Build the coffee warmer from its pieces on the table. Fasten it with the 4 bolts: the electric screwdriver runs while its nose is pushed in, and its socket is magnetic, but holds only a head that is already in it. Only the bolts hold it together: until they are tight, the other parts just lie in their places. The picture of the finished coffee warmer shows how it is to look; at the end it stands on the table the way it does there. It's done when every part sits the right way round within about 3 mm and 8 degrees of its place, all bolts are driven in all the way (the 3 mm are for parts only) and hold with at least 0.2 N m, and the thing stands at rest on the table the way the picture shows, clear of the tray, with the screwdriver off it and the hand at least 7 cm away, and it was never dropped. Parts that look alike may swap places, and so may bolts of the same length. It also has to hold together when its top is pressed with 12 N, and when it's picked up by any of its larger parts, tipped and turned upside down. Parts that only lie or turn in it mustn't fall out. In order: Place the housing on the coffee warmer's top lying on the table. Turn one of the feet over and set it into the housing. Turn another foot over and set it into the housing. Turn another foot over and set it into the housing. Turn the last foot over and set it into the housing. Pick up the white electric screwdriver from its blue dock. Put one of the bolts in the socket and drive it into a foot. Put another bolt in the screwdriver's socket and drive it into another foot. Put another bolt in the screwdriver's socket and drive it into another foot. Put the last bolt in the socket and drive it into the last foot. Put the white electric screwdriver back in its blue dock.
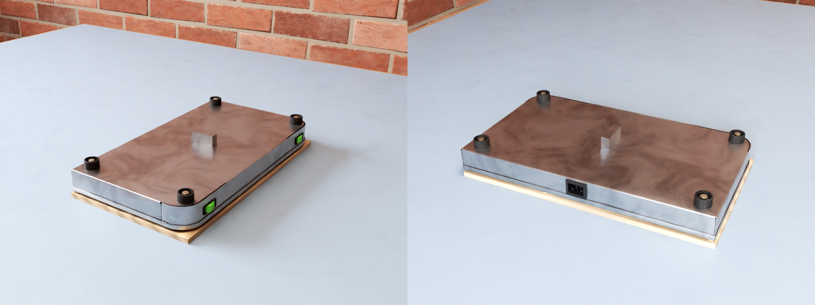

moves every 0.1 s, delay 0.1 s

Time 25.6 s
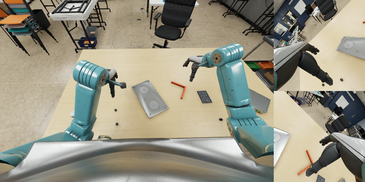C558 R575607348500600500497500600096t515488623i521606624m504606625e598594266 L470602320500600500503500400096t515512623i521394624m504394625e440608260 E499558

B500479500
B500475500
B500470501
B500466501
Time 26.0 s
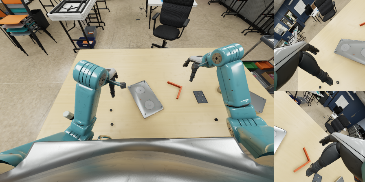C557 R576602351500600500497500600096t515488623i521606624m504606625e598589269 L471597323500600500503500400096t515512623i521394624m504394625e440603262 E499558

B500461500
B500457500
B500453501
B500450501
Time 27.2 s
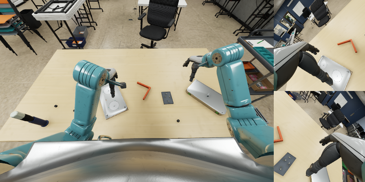C558 R582602354500600500495500600096t515488623i521606624m504606625e604589271 L478597323500600500506500400096t515512623i521394624m504394625e446603261 E499558

B501428500
B501428501
B500427501
B500427501
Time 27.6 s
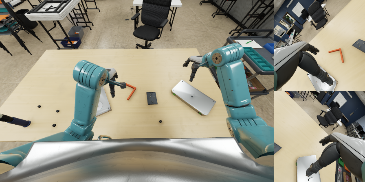C557 R580606351500600500498500600096t515488623i521606624m504606625e598593267 L474601323500600500502500400096t515512623i521394624m504394625e440607263 E499558

B500427501
B500428501
B500429501
B500430500
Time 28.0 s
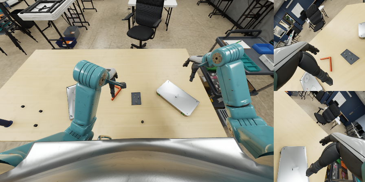C558 R578605351500600500499500600096t515488623i521606624m504606625e596593267 L472600324500600500502500400096t515512623i521394624m504394625e438607263 E499558

B500431500
B500433501
B500435501
B500437501
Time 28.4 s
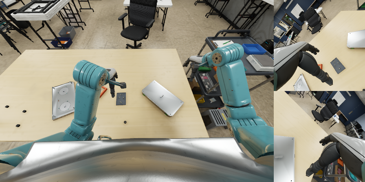C558 R576602352500600500497500600096t515488623i521606624m504606625e596589268 L471597323500600500503500400096t515512623i521394624m504394625e437603263 E499558

B500440501
B500444500
B500447500
B500450501
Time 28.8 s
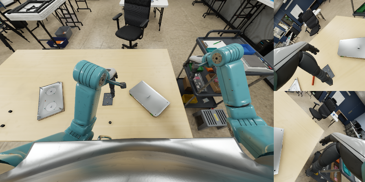C557 R578604350500600500497500600096t515488623i521606624m504606625e598591267 L473599322500600500503500400096t515512623i521394624m504394625e440605261 E499558

B500454501
B500458500
B500462500
B500467501
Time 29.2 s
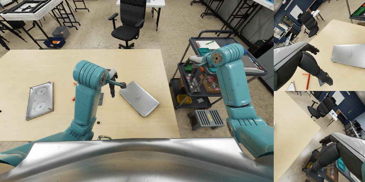C558 R578606348500600500498500600096t515488623i521606624m504606625e599594265 L473601321500600500502500400096t515512623i521394624m504394625e440607261 E499558

B500471501
B500476500
B500481500
B500485500
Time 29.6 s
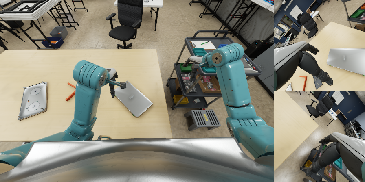C557 R574602352500600500498500600096t515488623i521606624m504606625e596589269 L469596325500600500502500400096t515512623i521394624m504394625e437603264 E499558

B500490500
B500495500
hold
hold
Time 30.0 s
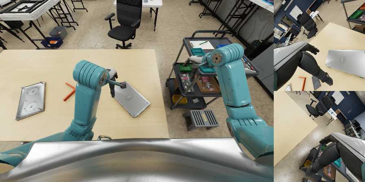C558 R578605351500600500497500600096t515488623i521606624m504606625e601592268 L473600323500600500503500400096t515512623i521394624m504394625e443606262 E499558

hold
hold
hold
hold
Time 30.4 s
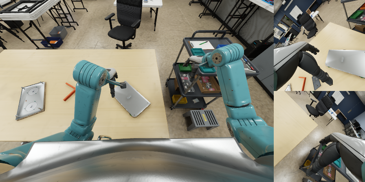C558 R578605351500600500497500600096t515488623i521606624m504606625e602592268 L473600323500600500503500400096t515512623i521394624m504394625e443606262 E499558

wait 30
Li501500500
Li502500500m501500500
Lm502500500
Li502500500
hold
hold
hold
hold
hold
hold
Ri499500500m500496500
Ri497500500m500476497
Ri496500500m501449480
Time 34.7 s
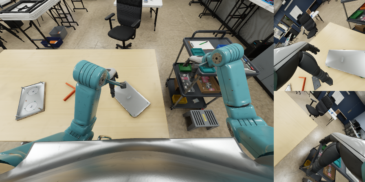C558 R578605351500600500497500600096t515488623i521606624m504606625e602592268 L473600323500600500503500400096t515512623i524395624m506394625e443606262 E499558

Ri495500500m502444456
Rm502464456
Rm501486471
hold
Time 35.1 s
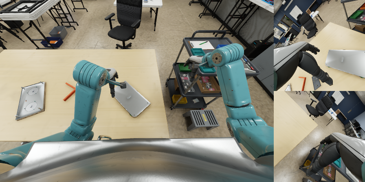C558 R578605351500600500497500600073t515488623i516605624m505546588e602592268 L473600323500600500503500400096t515512623i524395624m506394625e443606262 E499558

Rm500499494
hold
Rm500500497
hold
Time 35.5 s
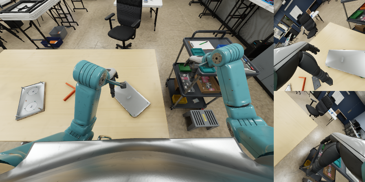C558 R578605351500600500497500600072t515488623i515605624m506544575e602592268 L473600323500600500503500400096t515512623i524395624m506394625e443606262 E499558

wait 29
R499500500500499500500t500505502i500490502 L501502501501501500500t500496501i500508501m500505500
R498501500500497500500t500510502i500484502 L502505502502503500500t500490501i500513501m500511500e492501498
R495503501500494500500t500511501i500484501 L505511504503505501500t500489501i500514501m500512500e484501496
R493504503500491500500t500512500i500488500 L507518506505508501500t500487500i500511500m500512500e476501493
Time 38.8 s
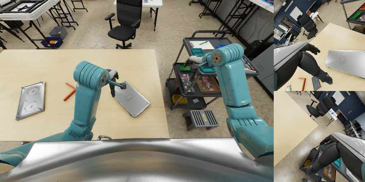C558 R578605351500600500496500600063t515492624i515597626m506544574e602592268 L474601323500600501501501400093t515508624i524402626m506398625e442606262 E499558

R490505505500487500500t500510500i500490500 L509524508506512501500t500488500i500511500m500512500e468500491
R488507505500484500500t500511500i500488500 L511528510507515501500t500488500i500511500m500512500
R486507505500483500500t500512500i500488500 L511527511508516501500t500487500i500511500m500512500e474500488
R485508505500483500500t500511500i500488500 L510524509509517501500t500488500i500512500m500512500
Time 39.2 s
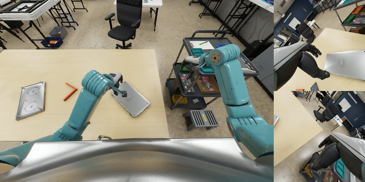C558 R574607352500600500478500598042t515505625i515582626m506544574e602592269 L477610327498600509485509402063t515493624i524417626m506414625e431607258 E499558

R485508505500482500500t500510500i500493500 L508519507508518501500t500489500i500505500m500511500
R485508505500482501500t500509500i500494500 L506514506507518501500t500492500i500505500m500505500
R485508505500482501500t500509500i500496500 L504509505507518501500t500498500m500504500
R485508505501482500500t500501499i500495499 L502506504506518500500t500501500i500501500m501500500
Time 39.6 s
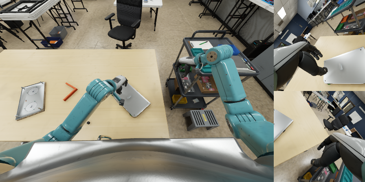C558 R568611355500600500454500589024t515518625i516571626m506544574e601590272 L481618331500598521461519410039t515480624i524426626m506427625e422606255 E499558

R485507505501482500500t501512497i502484496m500500498 L501504504505518500500t500496499i500504499m500504499
R485508505500482500500t502523493i504474491m500500497 L501502503504519501500t501489498i499507499m500506499
R486508505500482500500t502527492i504474490m500500497 L501501503504519501500t501485497i499508498m500508498
R486508505500482500500t501517495i501488495m500500497 L500501504503518501500t500502501i500498501m500499501
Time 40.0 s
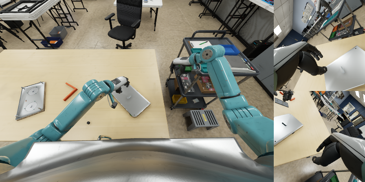C558 R561614357500600500432500573004t516530622i518555622m506544573e599589276 L482620332505596527438524426031t516476624i524431625m506430625e412602256 E499558

R486507505500483501500t499488504i497519506m500500503 L500501504502518501500i501495501m500496501
R486508505500483500500 L499502504501519502500t499509502
R486508506500482500500i498517505 L499502504501519502500
R485508506500482500500i498507501 L500502504500519502500
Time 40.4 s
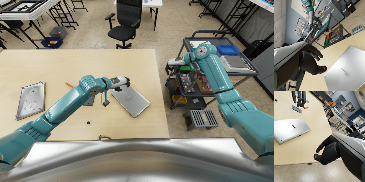C558 R555617359500600501415500553006t516532623i517561624m506544573e595587282 L482621334510595529420525446032t515477625i524429626m506429625e404595262 E499558

R486507505500483500500 L501502504500519503500
R487507504500485500500 L501502504499518503500
R490506504500488500500 L501502504499518503500
R493503504500492500500 L501502505499519504500
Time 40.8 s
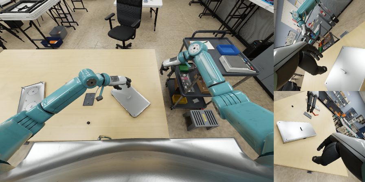C558 R549621361500600500405500531015t516526624i516567625m506544574e590583289 L482622336514596526407521470034t515478625i524429626m506429625e401588270 E499558

R496501502500495500500 L502502505499519504500
L502502504498518504500
L502501503498518504500
L502501503498519504500
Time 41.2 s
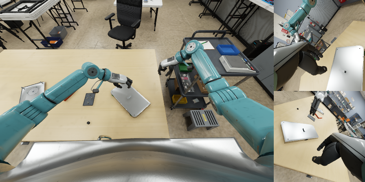C558 R547621362500600500403500522015t516526624i516567625m506544574e587582291 L483623338515597520401516495034t515478625i524429626m506429625e404584278 E499558

L501501504498518504500
L501501504497518505500
L502501503497518505500
L502500503497518505500
